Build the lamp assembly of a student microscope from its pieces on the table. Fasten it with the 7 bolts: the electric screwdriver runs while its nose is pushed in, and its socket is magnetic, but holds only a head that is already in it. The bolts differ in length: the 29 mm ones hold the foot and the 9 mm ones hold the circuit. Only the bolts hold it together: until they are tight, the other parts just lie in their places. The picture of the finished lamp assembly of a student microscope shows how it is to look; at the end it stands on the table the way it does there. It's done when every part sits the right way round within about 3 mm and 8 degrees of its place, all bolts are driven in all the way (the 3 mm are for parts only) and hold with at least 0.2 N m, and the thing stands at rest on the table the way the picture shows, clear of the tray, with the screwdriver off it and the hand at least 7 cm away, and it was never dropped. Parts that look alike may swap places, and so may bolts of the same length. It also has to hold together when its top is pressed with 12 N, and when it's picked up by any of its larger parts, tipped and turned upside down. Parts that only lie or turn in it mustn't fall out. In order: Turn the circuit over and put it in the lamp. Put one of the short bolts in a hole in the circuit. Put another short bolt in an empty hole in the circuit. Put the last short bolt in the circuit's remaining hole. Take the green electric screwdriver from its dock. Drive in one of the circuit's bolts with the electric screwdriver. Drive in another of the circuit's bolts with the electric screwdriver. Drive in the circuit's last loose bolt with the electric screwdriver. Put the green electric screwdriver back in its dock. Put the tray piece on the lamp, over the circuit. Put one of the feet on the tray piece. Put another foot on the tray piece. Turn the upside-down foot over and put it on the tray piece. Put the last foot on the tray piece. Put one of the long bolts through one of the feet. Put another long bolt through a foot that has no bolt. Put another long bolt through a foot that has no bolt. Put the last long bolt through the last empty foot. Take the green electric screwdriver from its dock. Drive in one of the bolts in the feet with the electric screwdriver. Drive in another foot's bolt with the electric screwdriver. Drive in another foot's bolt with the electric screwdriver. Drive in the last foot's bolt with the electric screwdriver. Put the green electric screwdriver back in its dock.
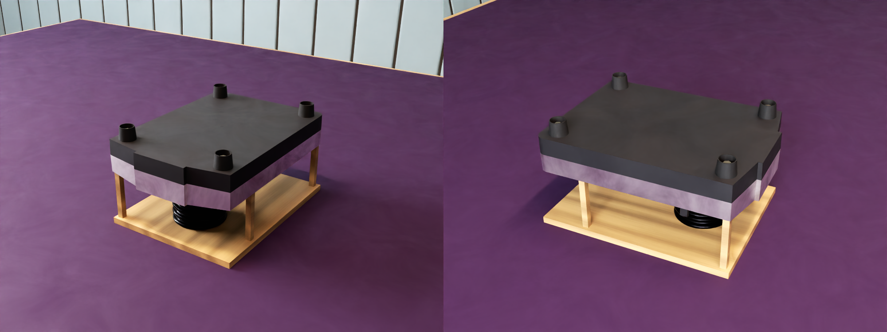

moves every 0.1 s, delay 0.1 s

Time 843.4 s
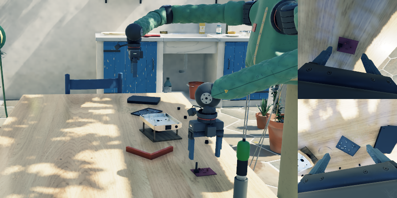C514 R481600784500600500487500599110e528526901 L549636593499600500595501530088e664527575

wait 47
L501500501
L501502501
L501507501
L500512501499500500500
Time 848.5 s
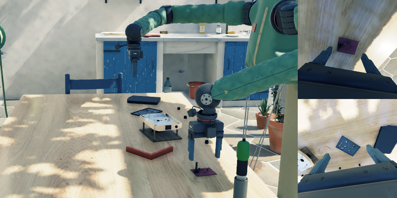C514 R481600784500600500487500599110e528526901 L549637593499600500595501530088e663527575

L500515502
L500516502
L501514501
L501512500
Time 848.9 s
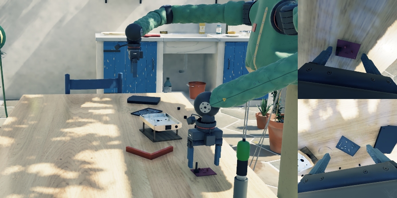C514 R481600784500600500487500599110e528526901 L549644593499600499595501530088e660529575

L501509501
L501506502
L501502501
L501501501
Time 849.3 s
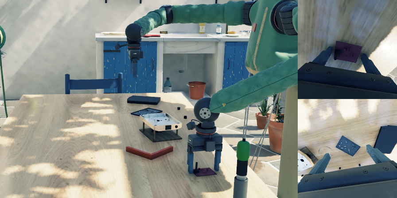C514 R481600784500600500487500599110e528526901 L549649593499600499595501530088e658530575

hold
hold
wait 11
L501498501499500500496
hold
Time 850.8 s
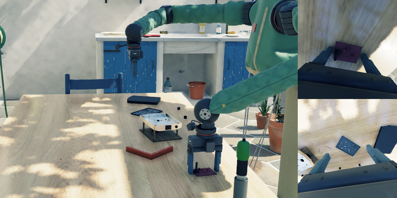C514 R481600784500600500487500599110e528526901 L549649593499600499595501530088e658530575

L501498501500500500496
hold
L501498501500500500496
hold
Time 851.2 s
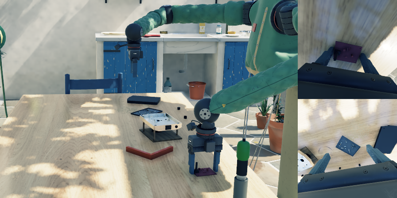C514 R481600784500600500487500599110e528526901 L549649593499600498595501530075e658530575

L500498501500500500496
hold
L501498500500500500496
hold
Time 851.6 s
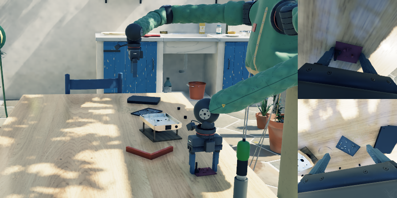C514 R481600784500600500487500599110e528526901 L549649593499600499595501530074e658530575

L501498501
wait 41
L501496501
L501494501
L501490501
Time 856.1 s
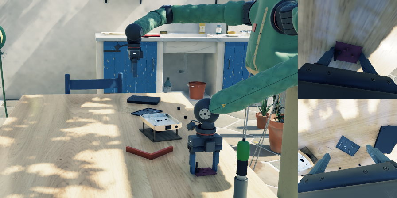C514 R481600784500600500487500599110e528526901 L549649593499600499595501530073e658530575

L501485501
L499480504500501501500
L497478507501502503500
L495478514502503505500
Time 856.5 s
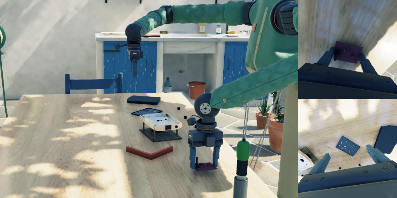C514 R481600784500600500487500599110e528526901 L549643594499600499596502529073e661529575

L491478523503505507500
R501498499499500499500 L487479532504507510500
R502497496498501497500 L485479539506509512500
R504495491497502494500 L484478542506510514500
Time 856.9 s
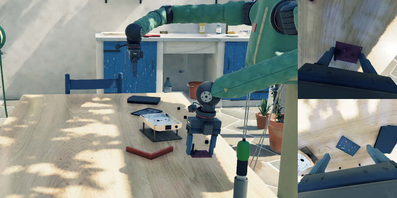C514 R481600784501600499487501599110e528527901 L545635603488599504597510522073e664527575

R505494486495503491500 L483477541506510514500
R507493482494504488500 L483477541506510514500
R508491479493505486464 L483477541505509514500
R509490476492506485500 L484477542504509515500
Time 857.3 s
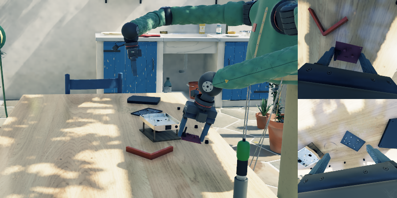C514 R482598778513599492492509599110e527529897 L538626621470594516595528509073e666526575

R508490477492506485500e492512482 L485477541504509516500
R508490478493505485500 L485477540503509516500e491500499
R508488478493505484500 L485476540503508515500
R508489478493505484500 L485476541503508515500
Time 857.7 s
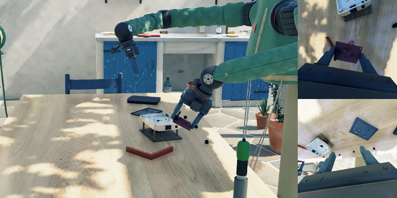C514 R485594767534592479504521598074e524533892 L532616639453584526587549499073e666526575

R508491477493504484500 L486478541502508516500
R507489477494504484500 L485476541502508517500
R507489478494504484500 L484476540502507516500
R507488478494504484500 L484477540501506516500e476507500
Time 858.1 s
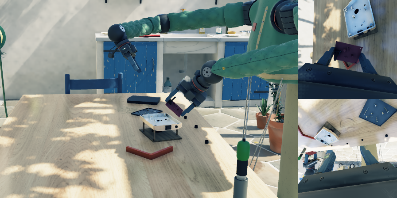C514 R488589756553578467517529594074e522540885 L525606656438570536572568492073e662527575

R507489478495504484500 L485477541500506517500
R507488478495504483500 L486476541500506517500
R507488478495503483500 L487477541501505517500e474517502
R506487478495503483500 L487476541501505518500
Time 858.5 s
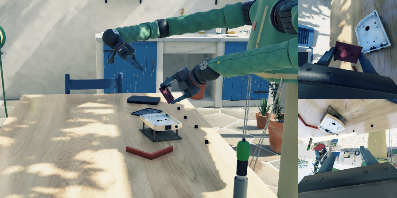C514 R490585746568559457530531590074e520547877 L518597674427552543552584487073e654530575

R506487478495503483500 L487475540500505518500
R506487478495503483500 L487475540499504518500
R506488479495502483500 L486476538499502518500e471536508
R507487479496502483500e502532471 L486476539499502518500
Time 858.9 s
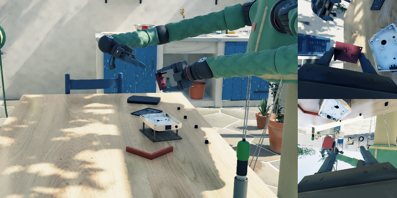C514 R492580736578537450541529586074e519555869 L512587691419531549528595485073e644541578

R506487479496501483500e505538469 L486474540499502518500
R505487481496501484500e507538469 L489477537499502516500e475547516
R504490483496501486500e509538470 L491481533499502514500e481553519
R504491487497501489500e509529475 L493484524500501511500
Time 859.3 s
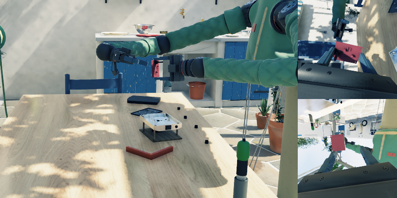C514 R494575726584513447550523584074e521570859 L507577708415510552502599484073e633558583

R503494492498501492500e507521481 L496489516500500508500e491531514
R503496497 L498493510
R502498500
hold
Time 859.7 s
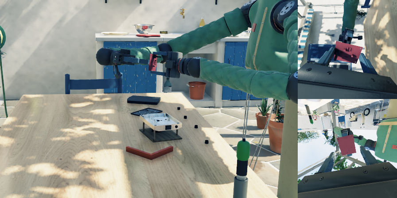C514 R494573722584501446553519583074e524579853 L504572715415500553490598484073e629570588

hold
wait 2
L501498501500500501500
hold
hold
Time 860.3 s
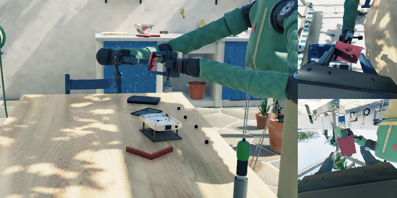C514 R494573721584501446553520583074e524579853 L504572716415500553490598484073e629571588

hold
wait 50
R503498500e502508490
R505498499e505513488
R509499496499500499500e506516486
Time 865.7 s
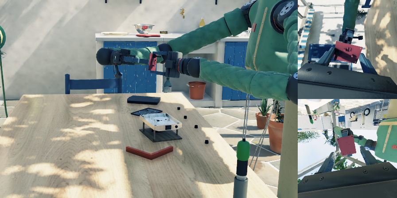C514 R495572721584501446553520582074e524580853 L504572716415499553489598484073e630571588

R512497494
R515499492
R515497492500500499500
R515498493e504510488
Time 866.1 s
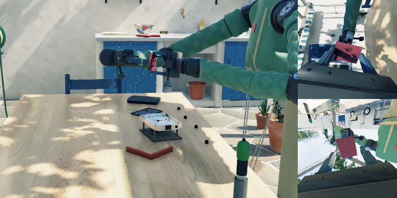C514 R499572718584500446553520582074e526585851 L504572715415499553489598484073e630571588

R512498495e506513487
R509499497
R506498498e504509488
R505499499
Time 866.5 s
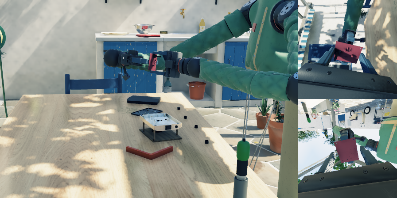C514 R504572715584499446553519582074e529589849 L504572715415499553489598484073e629571588

hold
R501498501
hold
hold
R501498502499500500496
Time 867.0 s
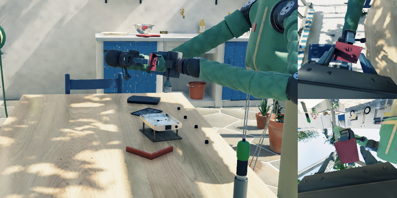C514 R505572714584499446553519582074e530591848 L504572716415499553489598484073e629571588

hold
R501498501500500500496
R501498501
R501499501500500500496
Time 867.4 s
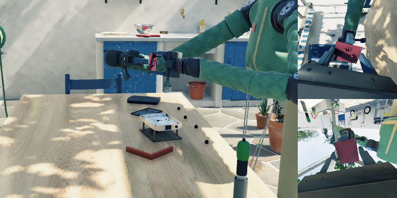C514 R505572714584499446553519582066e530591848 L504572715415499553489598484073e630571588

hold
R501498501500500500496
hold
R501498502500500500496
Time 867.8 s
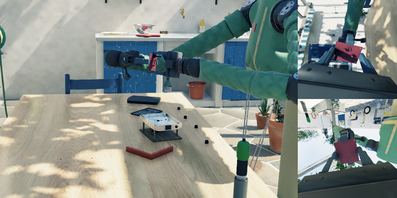C514 R505572714584499446553519582059e530591847 L504572715415499553489598484073e630571588

hold
hold
R501498501
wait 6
L501499501500500500514
hold
hold
hold
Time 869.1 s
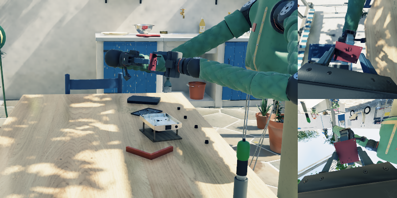C514 R505572714584499446553519582058e530591848 L504572715415499553489598484077e630571589

L502499501
L505499500e502504501
L508498498e508505500
L514498494e516506499
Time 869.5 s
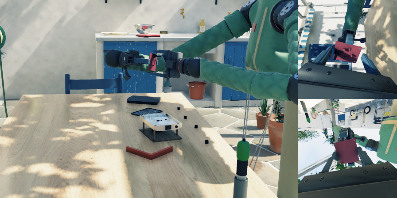C514 R505572714584499446553519582058e530591848 L505572715415499553489598484087e631572588

L519497491e523506498
L520498490e525506498
L519498491e524505499
L514499494e518506501
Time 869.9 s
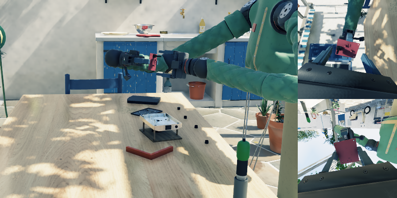C514 R505572714584499446553519582058e530591848 L512572711415499553490598484087e641573587

L508499496e511505501
L504499499
hold
hold
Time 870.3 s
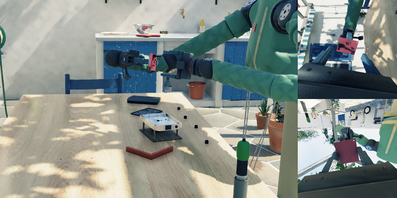C514 R505572714584499446553519582058e530591848 L516572708415499553489598484087e647574586

hold
hold
hold
hold
L501499501
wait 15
R501499501500500501490 L501498500499500500500
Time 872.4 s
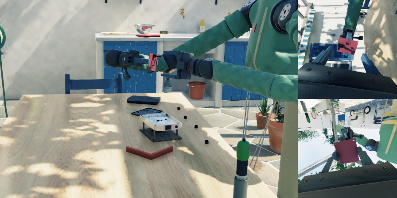C514 R505572714584499446553519582058e530591848 L516572708415499553489598484087e647574586

R502501501500499502500 L502498496498501499500e501495498
R502503500500499504500 L505499490496501499500
R503507499500500508500 L509500480492501498500e514474489
R504510499501500511500 L511499470488501497500
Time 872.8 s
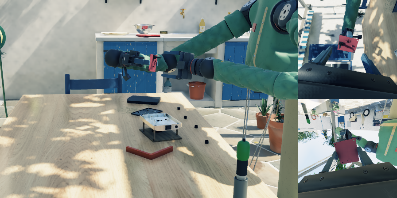C514 R505574714585503447552522583058e529591847 L517572705416503553490597479087e649570585

R506513499502499513500 L513500463486502496500
R506515498502498515500 L514500457484502496472
R505515498501498516500 L514500457485502496500
R504515498501499515500 L514500458485502496500
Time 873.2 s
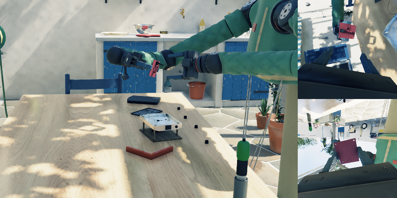C514 R507580713583521448545529584058e528587848 L522573687417519553494591459071e659544577

R503512499501499512500 L513500466488502497500
R503507500501499509500 L510500476491502497500
R503506500501499508500 L508501479492502498500
R502507499501499508500 L508501480493502498500
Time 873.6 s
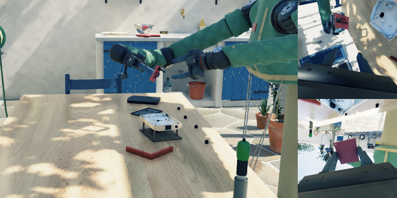C514 R508586712579536450538534586058e526584849 L525573673420532551497583444059e669525575

R502506499501499507500 L509501482493502498500
R503506500501498507500 L509501483493502498500
R503506501501498507500 L508501483493502498500e504485501
R503506500501499507500 L508501483493502498500
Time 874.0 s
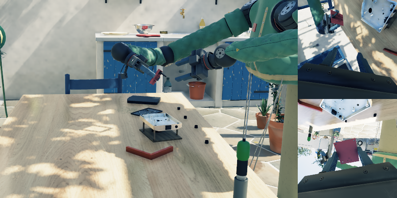C514 R509589711575546453532537587058e525582848 L528574663423539550497576436059e675517576

R502506500501499507500 L508501483492502498500
R502509499502498509500 L509502478491503497500
R502510499502497511500 L510501470489504496500
R504512499502497513500 L513502465488505496500
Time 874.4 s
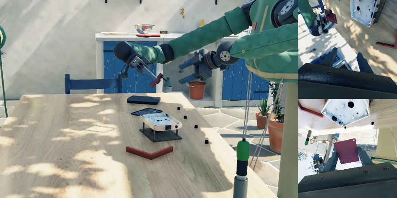C514 R510593710570556456525538589058e524579848 L531575652426548548497568427059e680508577

R504513498502496514500 L515502460487506496500
R504514498503496515500e491490492 L516502457486507495500
R503515499503495516500 L516503454485507494500e509493504
R502514500503495515500 L515503455486507494500
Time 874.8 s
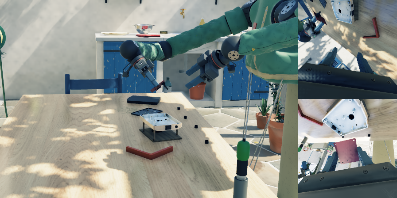C514 R511600709559572463511537592058e522575848 L537577634434562543493552415059e688501579

R502513499504495514500 L515503454486508494500
R504516499504494514500 L516505455486509494500
R503514498504494515500 L517504454486509494500
R502514499504494515500 L517503454487509494500
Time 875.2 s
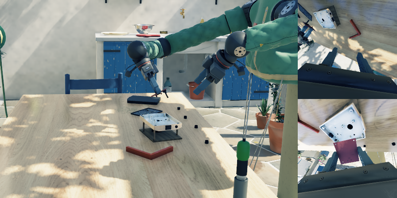C514 R512607708544586473495532595058e519571846 L543579612445575536485534407059e692496581

R503514499505494514500 L516503455488509493500
R503513499505494514500 L516504456488509493500
R503513499506494514500 L516505456488510493500
R503513500506494513500 L516504456489510492500
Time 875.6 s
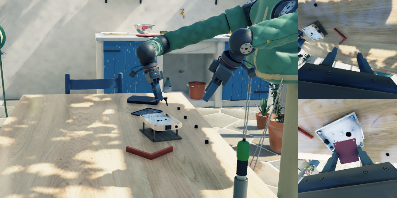C514 R513614707527595484481522596058e517566842 L549582592457586528474518405059e694494582

R502513499506493514500 L516504454489511492500
R502512499506493513500 L516505455489511492500
R503510499505494511500 L517505454489511492500
R502508500504496509500e497492484 L517505453490511492500
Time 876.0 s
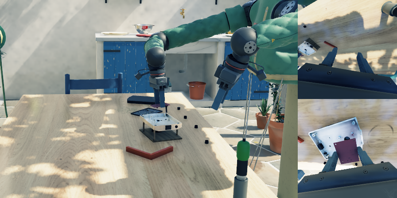C514 R513620706509600495468507594058e515562836 L555584571472594520459507409059e692495581

R502505501503497507500 L517506454490511491500
R501502501502498504500 L517507454491511491500
L517506455491511491500
R501499501 L517506456491511491500
